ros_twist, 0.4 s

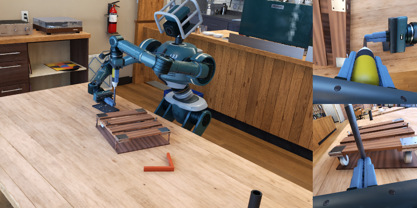R 418 -90 88, 1 99 -15, 100 -1 0, 1. L 417 -78 239, -1 0 -100, -37 -93 0, 35. Base. Camera 1506 1363 803, -65 -66 -36, -73 68 8

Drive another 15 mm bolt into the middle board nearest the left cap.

right_twist: {linear: {x: 0.000, y: 0.000, z: 0.000}, angular: {x: 0.00, y: 0.00, z: 0.00}}
right_gripper: {position: 0.000}
left_twist: {linear: {x: 0.000, y: 0.001, z: 0.001}, angular: {x: 0.00, y: 0.00, z: -0.09}}
left_gripper: {position: 0.000}
cmd_vel: {linear: {x: 0.000, y: 0.000}, angular: {z: 0.000}}
